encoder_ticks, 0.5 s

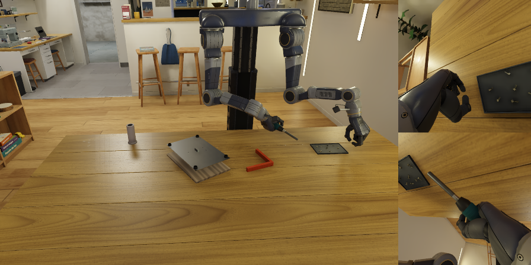R joints -10 14 -24 78 -122 92 -88, 280 138 95, -57 82 -1, -2 -2 -100, 0, tips 35 63 103, 20 37 69, 6 36 69, -9 31 66, -21 29 65. L joints 30 17 6 83 1 -77 -18, 432 443 31, -26 -1 -97, -91 -35 24, 2, tips 18 -34 107, 19 -59 108, 6 -43 74, -10 -40 66, -21 -39 60. Torso joints 620. Base. Camera 1568 -333 677, -90 3 -44, 4 100 -2
1933,2211,1770,2938,664,3095,1044,0,35,63,103,20,37,69,6,36,69,-9,31,66,-21,29,65,2392,2246,2121,2994,2054,1168,1846,2,18,-34,107,19,-59,108,6,-43,74,-10,-40,66,-21,-39,60,620,0,0,2048

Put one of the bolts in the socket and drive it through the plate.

1930,2209,1766,2926,658,3083,1035,0,34,65,102,20,46,60,5,42,56,-10,41,47,-22,40,47,2393,2246,2121,2994,2055,1168,1846,2,18,-34,106,18,-59,108,6,-44,74,-10,-40,66,-21,-39,59,620,0,0,2048
